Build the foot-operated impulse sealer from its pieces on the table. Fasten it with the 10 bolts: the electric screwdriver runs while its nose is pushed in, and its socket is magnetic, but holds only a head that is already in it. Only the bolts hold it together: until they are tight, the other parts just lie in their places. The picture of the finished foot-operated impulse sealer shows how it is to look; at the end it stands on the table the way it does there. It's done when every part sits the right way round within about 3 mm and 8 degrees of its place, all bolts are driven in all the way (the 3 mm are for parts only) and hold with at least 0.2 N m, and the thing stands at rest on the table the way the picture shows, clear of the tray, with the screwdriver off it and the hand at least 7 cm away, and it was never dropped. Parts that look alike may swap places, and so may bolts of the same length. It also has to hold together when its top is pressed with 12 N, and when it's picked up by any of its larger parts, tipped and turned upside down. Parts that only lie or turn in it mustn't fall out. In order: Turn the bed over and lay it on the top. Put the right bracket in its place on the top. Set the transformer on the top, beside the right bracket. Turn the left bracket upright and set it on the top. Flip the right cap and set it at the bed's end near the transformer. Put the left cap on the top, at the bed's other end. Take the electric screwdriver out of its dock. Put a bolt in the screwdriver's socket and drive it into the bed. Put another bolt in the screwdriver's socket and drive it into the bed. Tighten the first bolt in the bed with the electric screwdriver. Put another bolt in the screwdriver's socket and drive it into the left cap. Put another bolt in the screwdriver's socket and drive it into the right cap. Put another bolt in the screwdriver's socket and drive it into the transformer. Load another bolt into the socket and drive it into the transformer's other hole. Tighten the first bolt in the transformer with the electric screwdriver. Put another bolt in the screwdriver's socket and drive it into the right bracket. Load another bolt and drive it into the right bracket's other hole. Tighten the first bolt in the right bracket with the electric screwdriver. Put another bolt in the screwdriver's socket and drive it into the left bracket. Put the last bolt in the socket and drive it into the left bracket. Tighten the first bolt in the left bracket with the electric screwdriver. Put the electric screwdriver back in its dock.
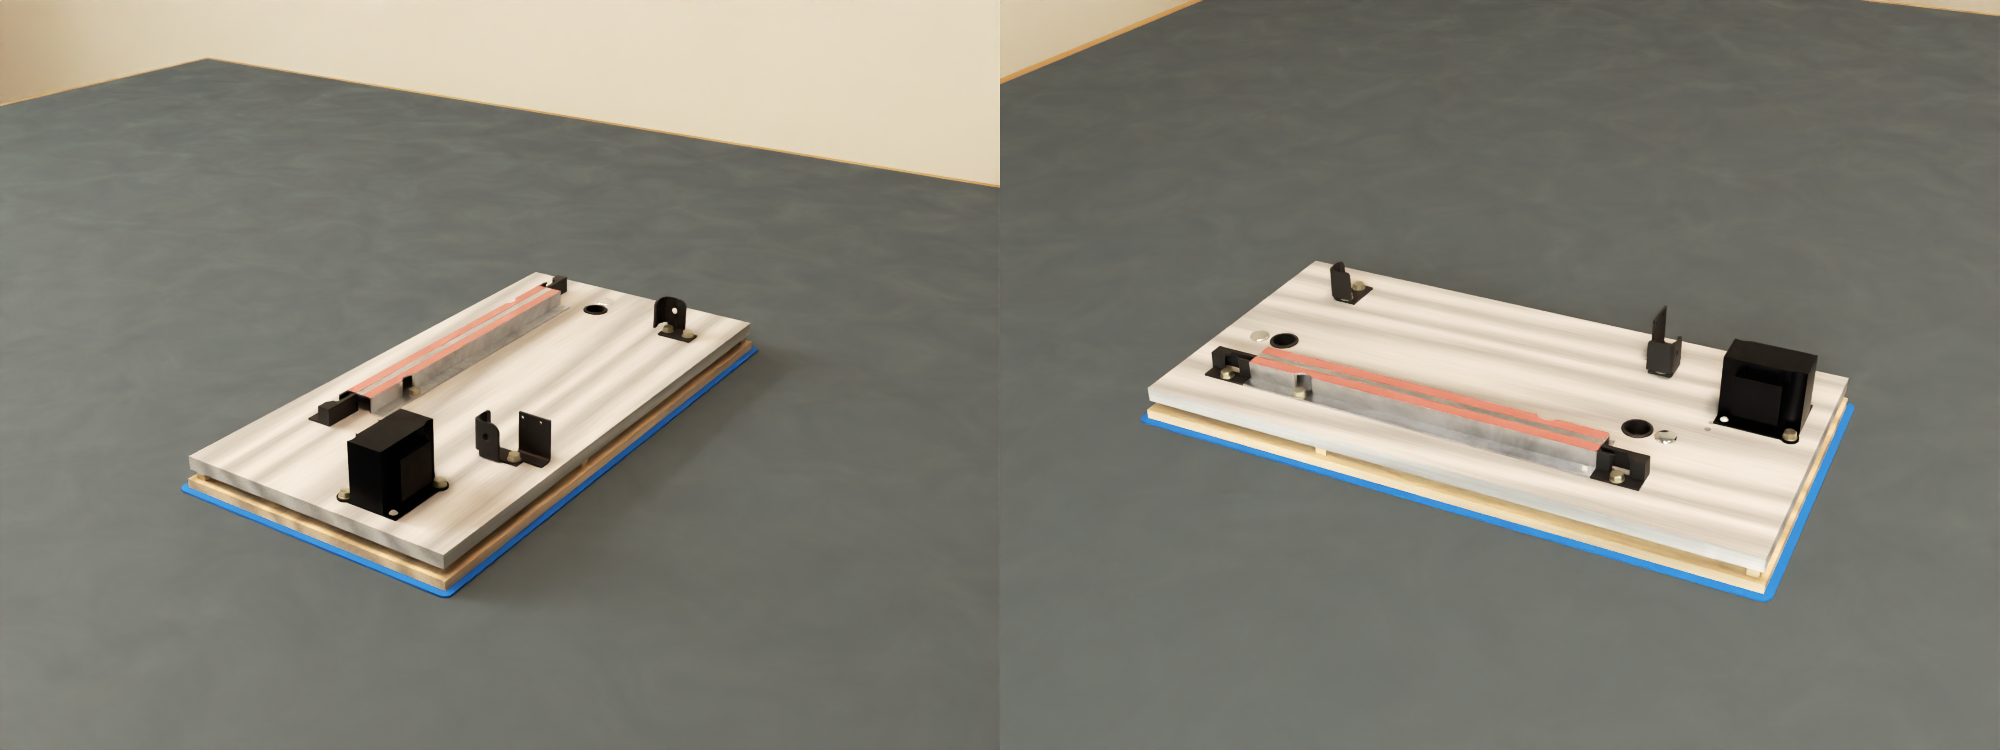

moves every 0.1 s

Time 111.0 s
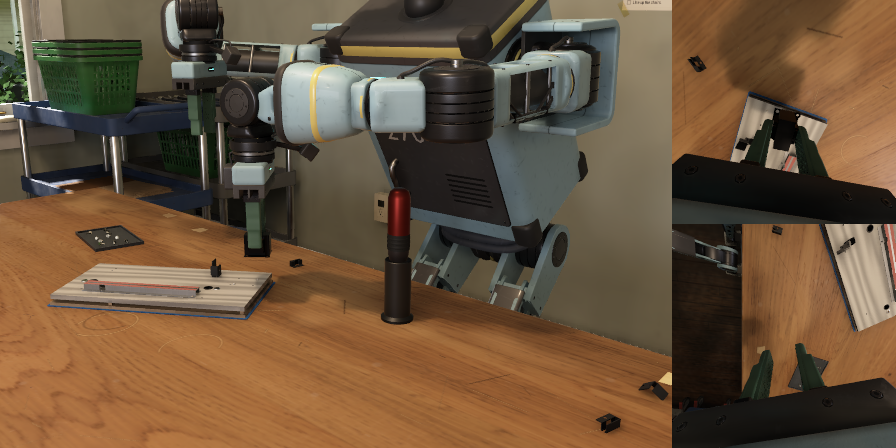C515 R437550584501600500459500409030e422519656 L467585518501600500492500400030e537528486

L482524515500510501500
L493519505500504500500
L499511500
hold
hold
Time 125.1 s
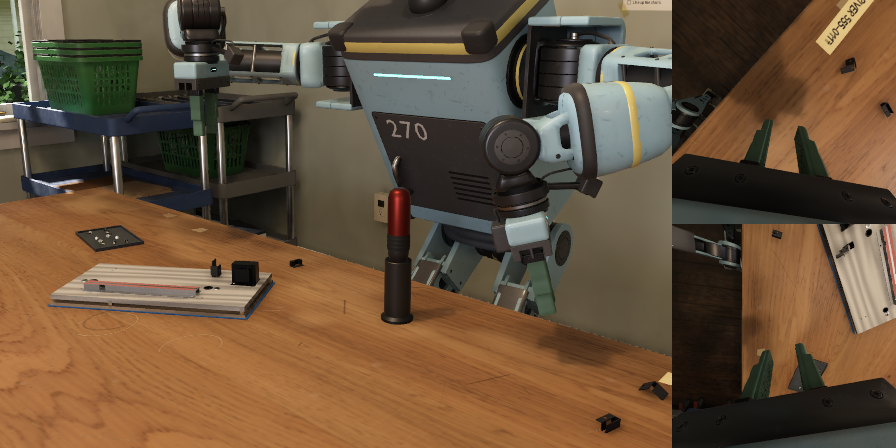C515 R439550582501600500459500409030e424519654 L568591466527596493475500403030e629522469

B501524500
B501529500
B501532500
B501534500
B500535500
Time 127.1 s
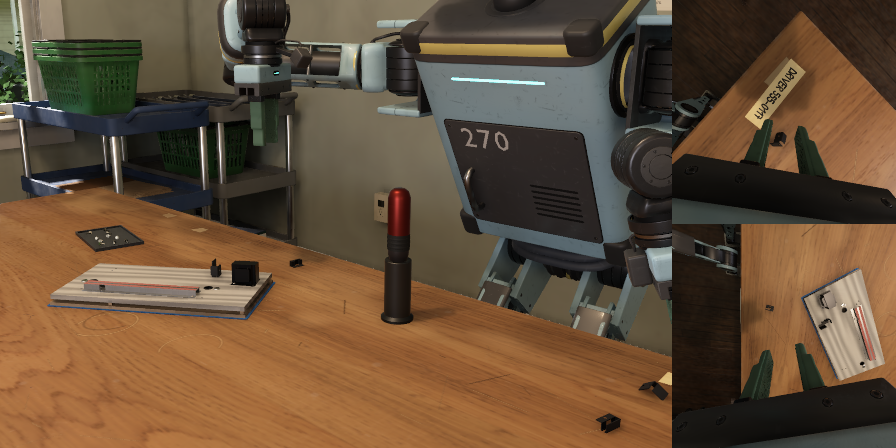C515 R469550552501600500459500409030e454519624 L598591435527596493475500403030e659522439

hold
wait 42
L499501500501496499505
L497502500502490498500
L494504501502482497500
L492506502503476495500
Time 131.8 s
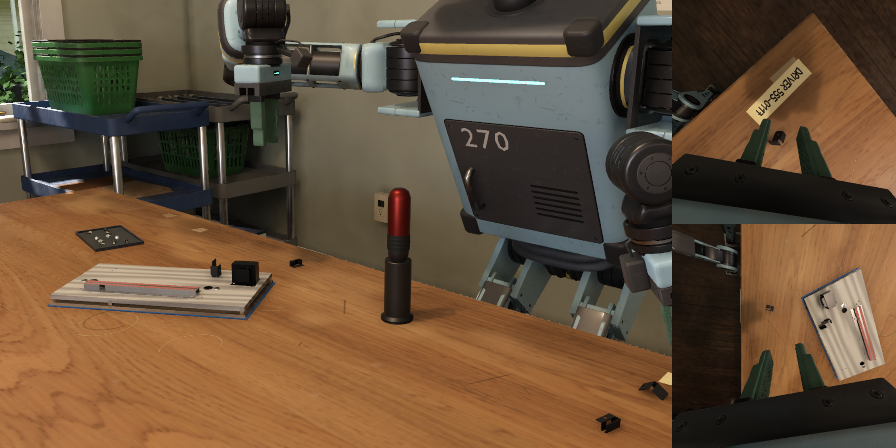C515 R469550552501600500459500409030e454519624 L597592435530595499490502401035e656523438

L492507503503472493505
L492507502503471492500
L492508502503472491500
L492510502502473490500e477504494
L492510502501477490500
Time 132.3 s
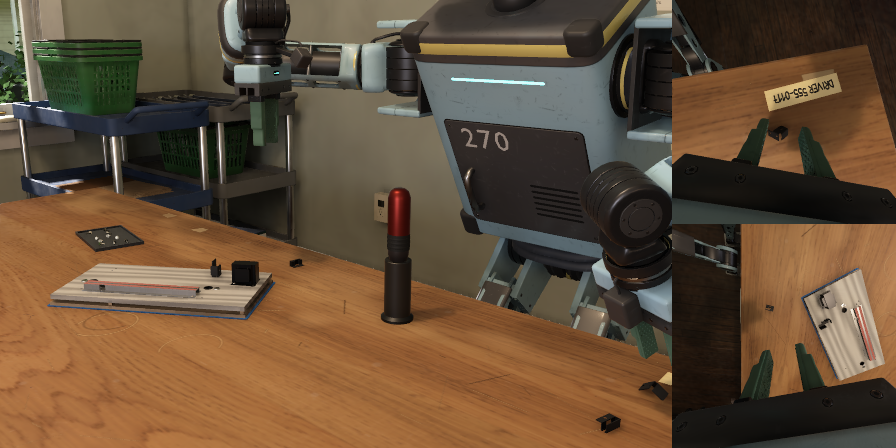C515 R469550552501600500459500409030e454520624 L593596437539589523542505409040e645526434

L494509501501482492500
L497506501501489495500
L499503501500496498500
hold
hold
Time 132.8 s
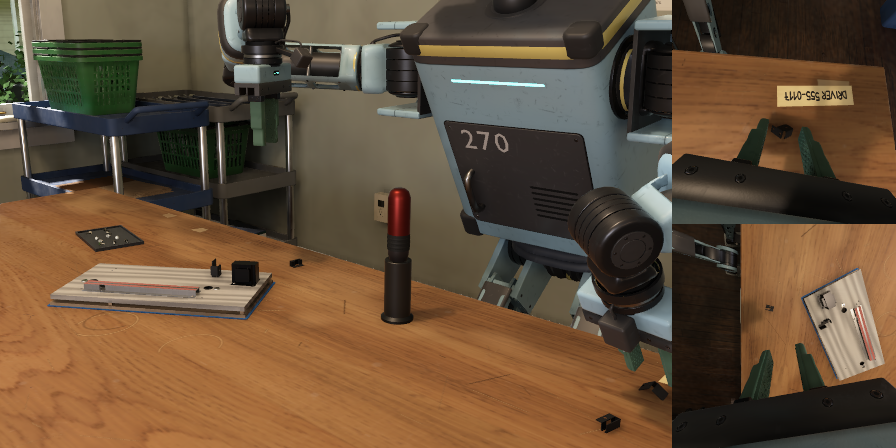C515 R469550552501600500459500409030e454520623 L591599437542586531558501419040e640527433

hold
hold
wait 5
L502506501
L503512502501500500500
L504513502
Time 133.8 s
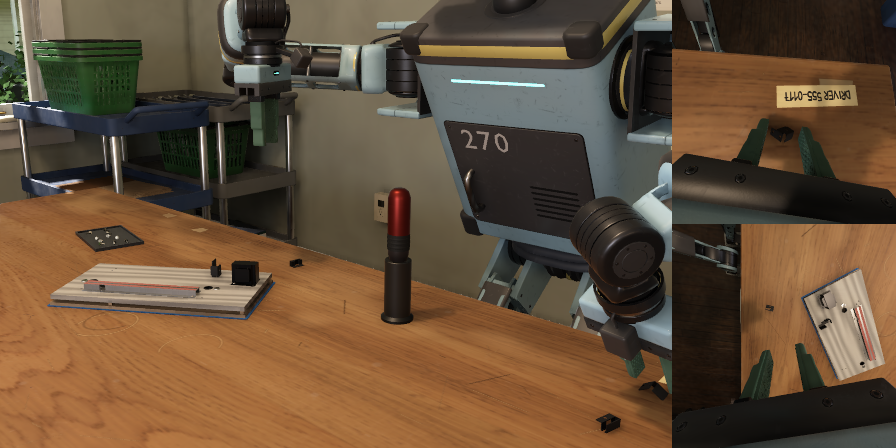C515 R469550552501600500459500409030e454520623 L592602438542585531558502418040e640529433

L503510502
L503505502
L501502501
hold
hold
Le502507502
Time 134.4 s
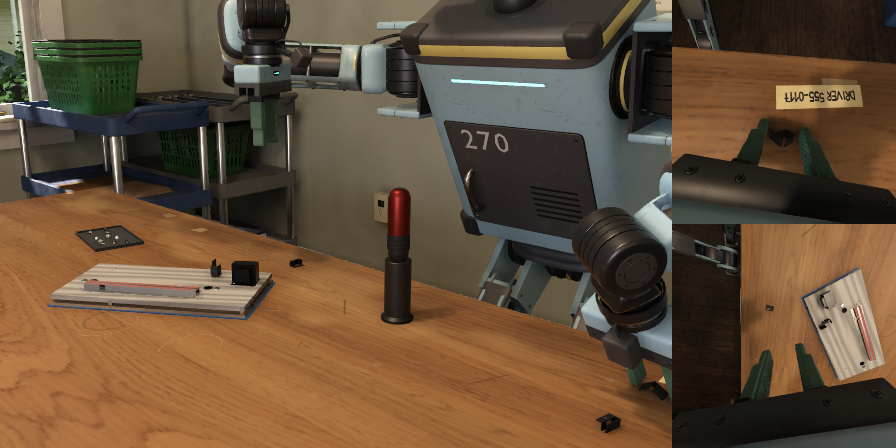C515 R469550552501600500459500409030e454520623 L593604438542585531558502418040e641530434

hold
hold
hold
hold
hold
hold
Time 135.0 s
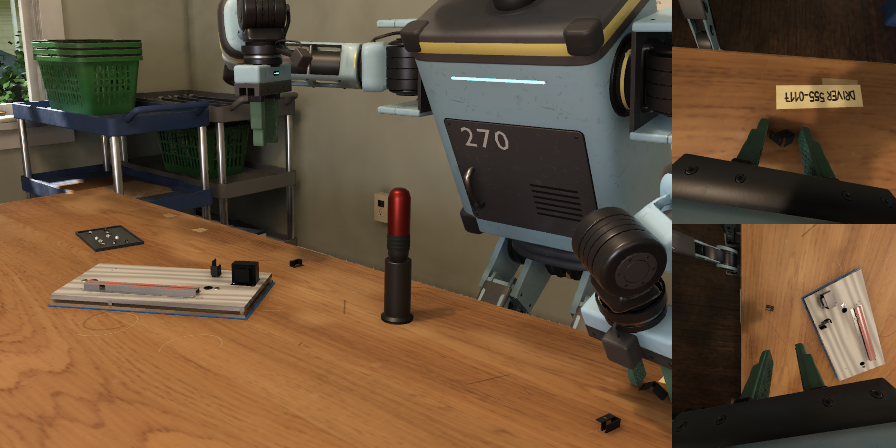C515 R469550552501600500459500409030e454519624 L593604438542585531558502418040e641531434

L500500500500500500460
hold
hold
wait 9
L500496500
L499486501
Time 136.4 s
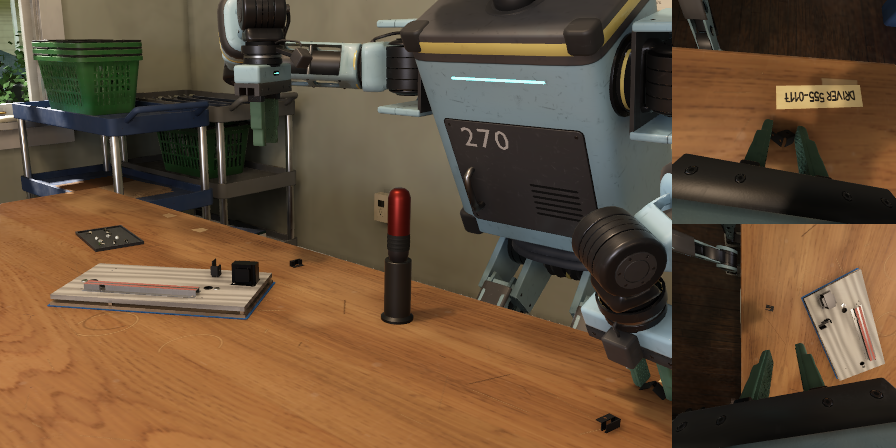C515 R469550552501600500459500409030e454519624 L593604438542585531558502418030e641531434

L493476504501496500500
L482472512502487498500
L473472519504478496500
L467472522505474495500
L465474523505472494500
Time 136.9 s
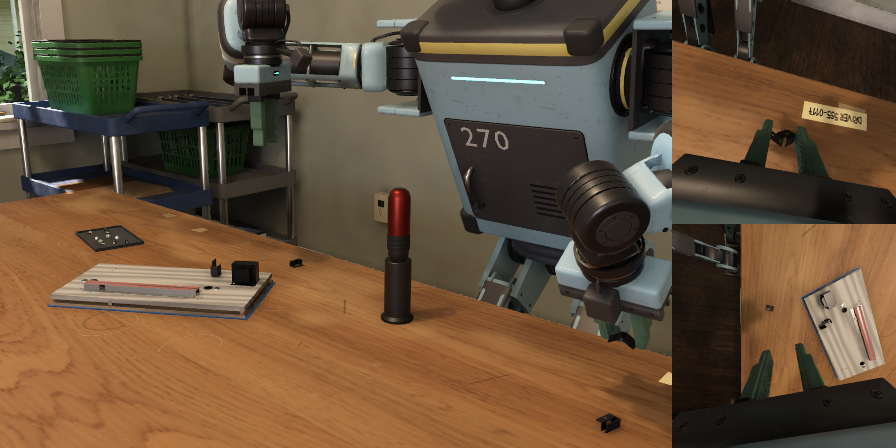C515 R469550552501600500459500409030e454519624 L582590445534582546578502438030e637528433

L465475524506472492500e483495497
L465476524507473491500
L464475523507474490500
L463474523508474490500
L464475524509474489500
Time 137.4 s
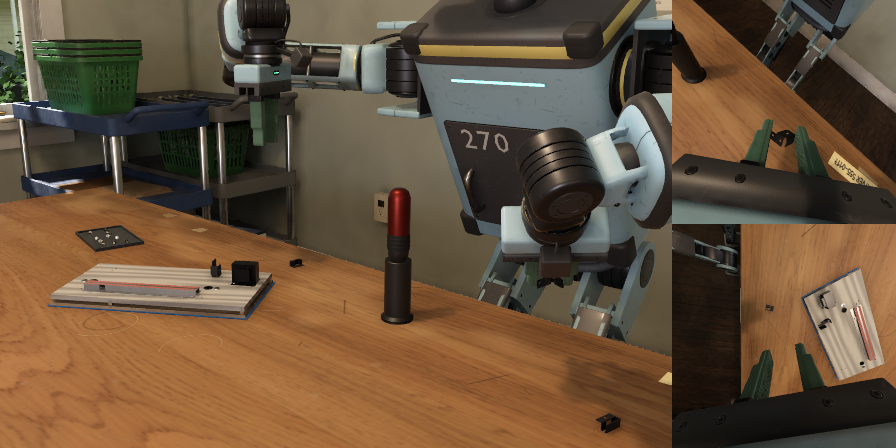C515 R469550552501600500459500409030e454520623 L562576458518570569598491483030e628527432

L465475524510475488500
L465474523511476486500
L464474523512477485500
L464474523513478485500e484496501
R502499497498501499497 L464475523514480485500
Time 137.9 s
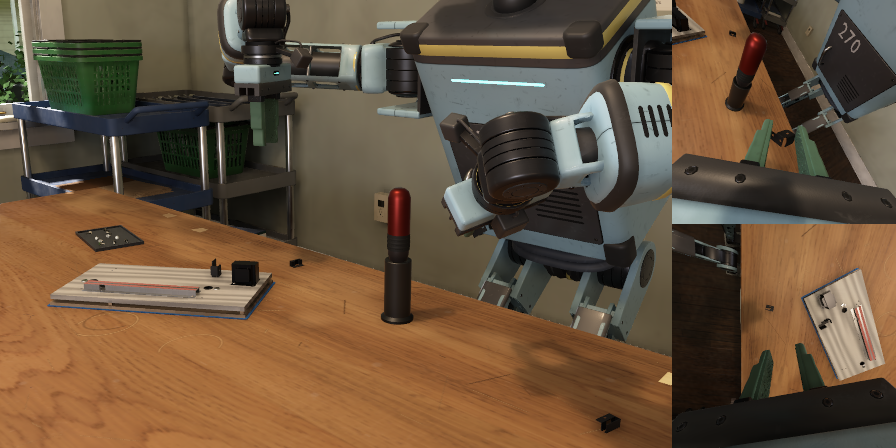C515 R469550552501600500459500409030e454520624 L543562471499551586591465522030e619526432

R506497490495505498507 L464475522514481484500
R512494481490509497490 L464475522515481483500
R518490471486512495494 L465474520516482483500
R522487464483515492494 L465476520517484483500
R522485461482516490500 L464481520518485483500
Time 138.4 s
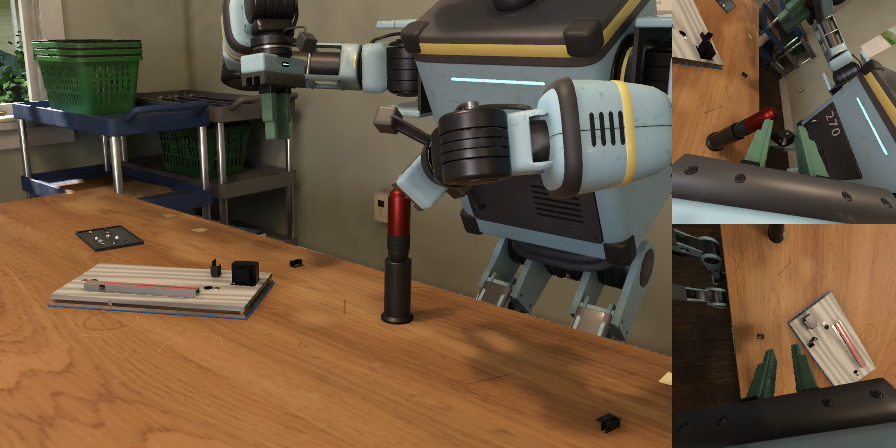C515 R477546540507598479443487419016e453520621 L523548483482528594564431533030e610525434

R522485461482516489496 L463487521519486483500
R522485462482515489500e499500493 L463492521519487482500
R521485462482515488500 L464495521520488482500
R521485463482515486500 L465495520521490483500
R520488463484513486500 L469498518519492485500
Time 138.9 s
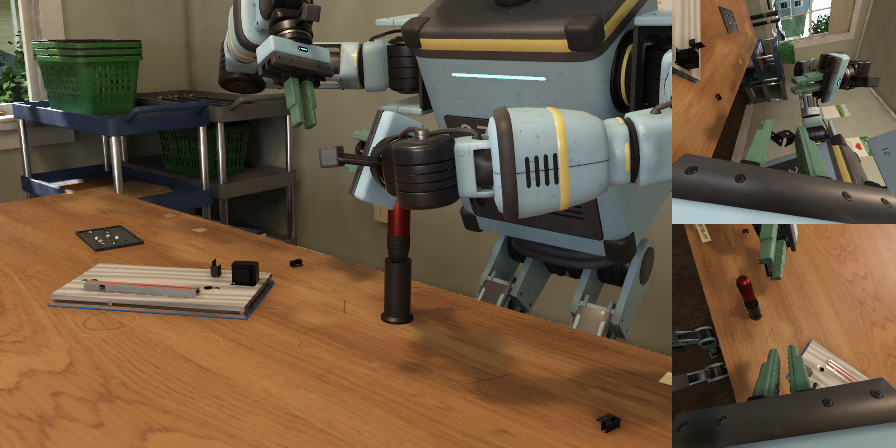C515 R488538519516583446419480445012e452521615 L503543494465502594530406513030e599531437

R518493463485511487500 L476497514515494489500
R515500467489508490500e498509483 L485498509510496493500
R510507476494504495500 L493499504504498496500
R505509485
hold
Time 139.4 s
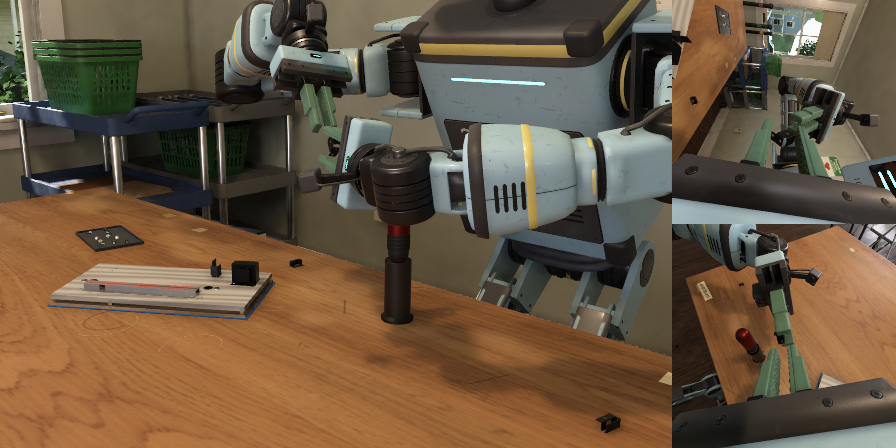C515 R495538504519570431410484458012e452525607 L496542498459492591518402499030e594535439

hold
hold
hold
hold
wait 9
R501503497500502501500
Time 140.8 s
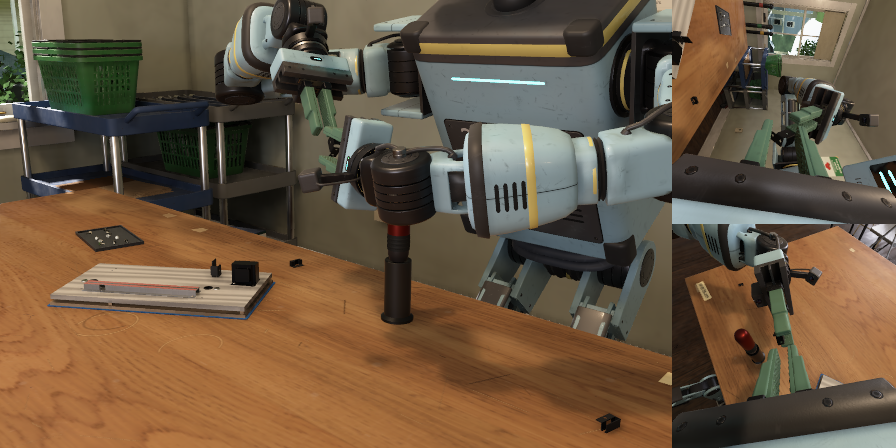C515 R495539504520570431410484458012e452526607 L496542498459492591518402500030e594535439

R503507492499505503500
R504509489499505503500
R503508490499502502500
R501508492
R501507493
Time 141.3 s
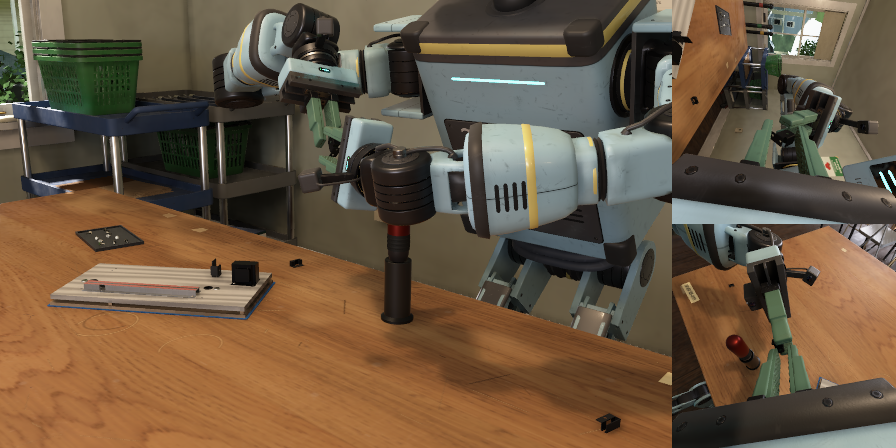C515 R496543499513570430409480463012e452527601 L496542498459492591518402500030e594535439

R501505495
hold
hold
hold
R500500500
Re502514495
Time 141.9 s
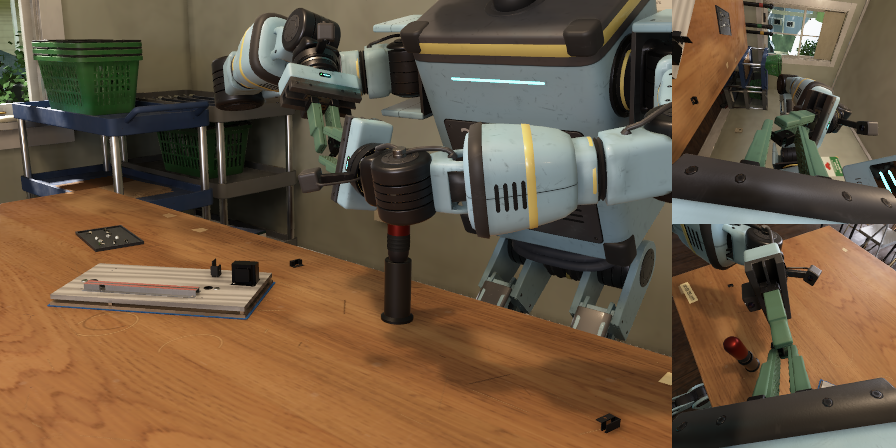C515 R496544498513570430409480463012e452528600 L496542498459492591518402500030e594535439

hold
hold
hold
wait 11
R500500500500500500488
hold
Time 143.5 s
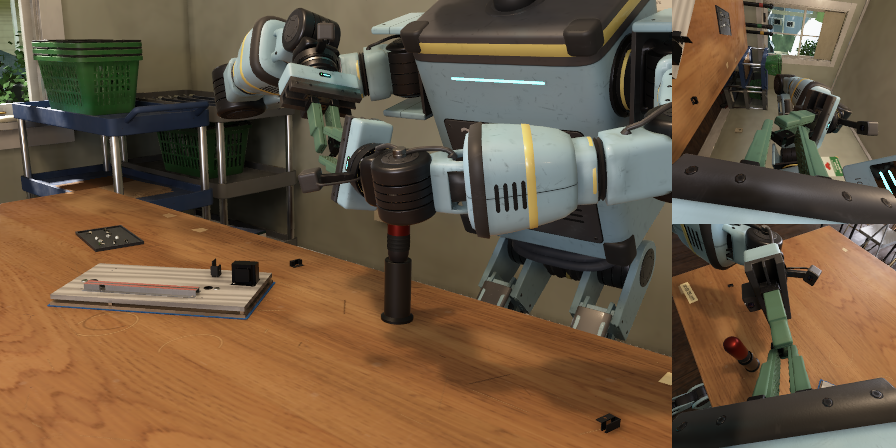C515 R497544498513570430409480463008e452532599 L496542498459492591518402500030e594535439

hold
hold
hold
hold
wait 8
L499500500501500500515
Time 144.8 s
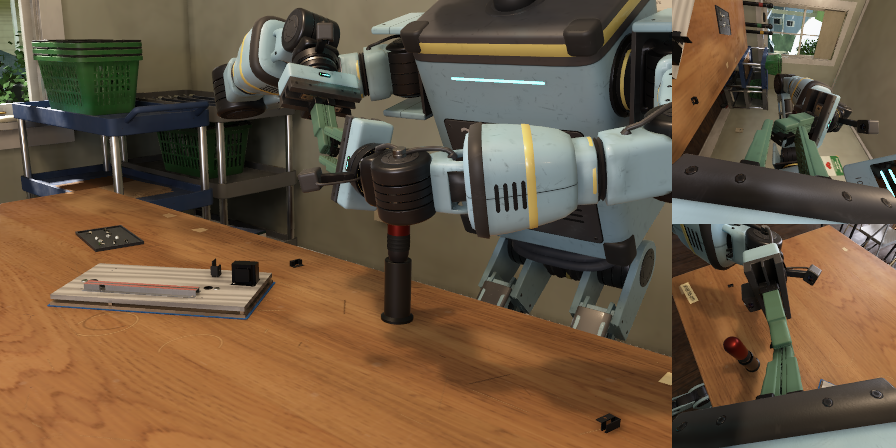C515 R496544498513570430409481463000e452532599 L496542498459492591518402500030e594535439

L499500500501500500506
hold
hold
hold
hold
L501500498
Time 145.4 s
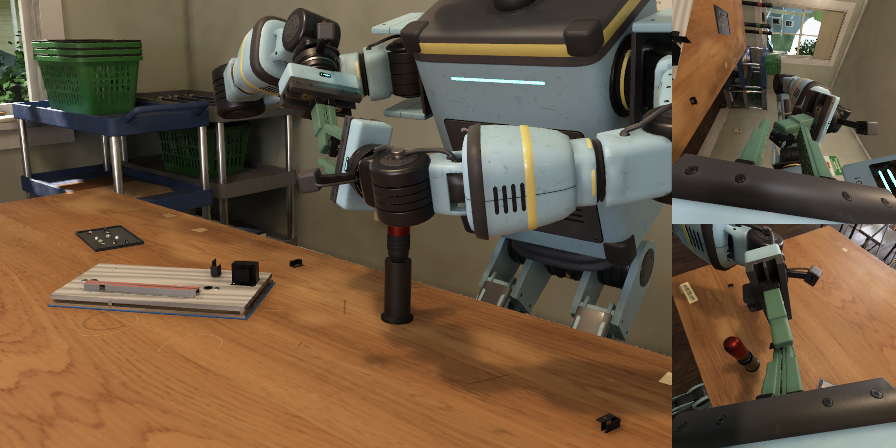C515 R497544498513570430409480463000e452532599 L496542498459492591518402499036e594536440

L503501493
L507502485
L513503474499500501500
L517503467496500504500
L518502473489499511500
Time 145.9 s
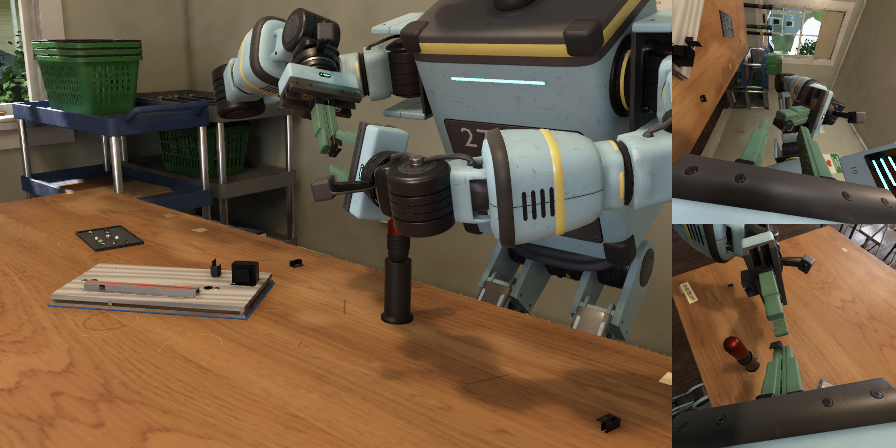C515 R497544498513570430409480463000e452532599 L501543488459493591521402502036e600535437

R498501501501501500500 L517502485482499518500
R488506506503502499500 L516502492480501521500
R476512510506503498500 L516502493480502521503
R465518515509505497500 L515502494480502521500e515489495
R458522518511506497500 L515502494479503521500
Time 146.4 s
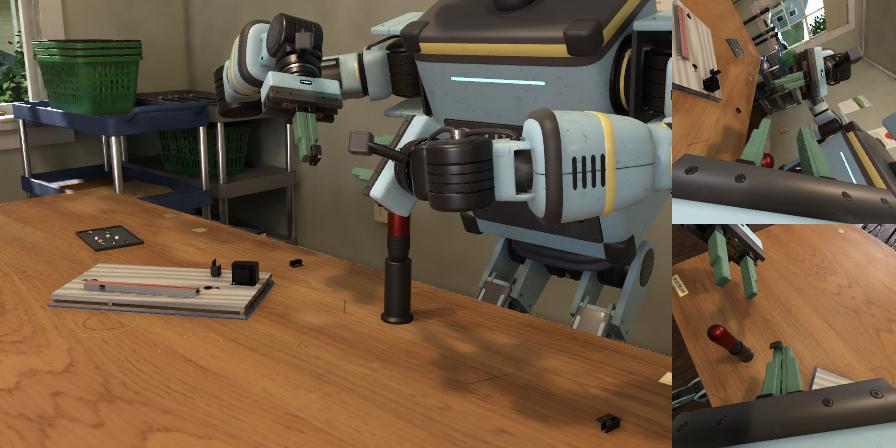C515 R487549502512575435407486466000e452532605 L510545482459510591554423533036e609531434

R456523519511507496500 L516502494479505521500
R456524519512507497500 L516503493480506521503
R456523519512507497500 L516503493480506520495
R455524519512508498500 L516502493480507520500
R455524520512508498500 L516502493480509520500
